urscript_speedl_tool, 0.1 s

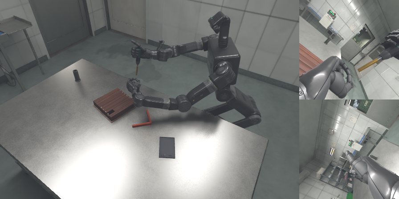R -116 661 1171, -74 -23 -63, -66 5 75, 0, tips 65 95 80, 22 43 70, 5 42 70, -12 39 69, -29 46 72. L -93 886 1175, 35 8 93, 93 6 -35, 0, tips 18 -39 106, 19 -52 107, 7 -45 64, -10 -43 57, -22 -41 52. Base. Camera 1059, 0 68 73, 100 -1 0

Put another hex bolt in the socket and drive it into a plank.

speedl(in_tool([0.064, 0.007, -0.003, 0.00, 0.00, 0.00]), a=5) # right
rq_move(255) # right
set_thumb([0.000, 0.000, 0.000]) # right
set_index([0.000, 0.000, 0.000]) # right
set_middle([0.000, 0.000, 0.000]) # right
set_ring([0.000, 0.000, 0.000]) # right
set_little([0.000, 0.000, 0.000]) # right
speedl(in_tool([0.000, 0.000, 0.000, 0.00, 0.00, 0.00]), a=5) # left
rq_move(255) # left
set_thumb([0.000, 0.000, 0.000]) # left
set_index([0.000, 0.000, 0.000]) # left
set_middle([0.000, 0.000, 0.000]) # left
set_ring([0.000, 0.000, 0.000]) # left
set_little([0.000, 0.000, 0.000]) # left
set_base([0.000, 0.000, 0.00])
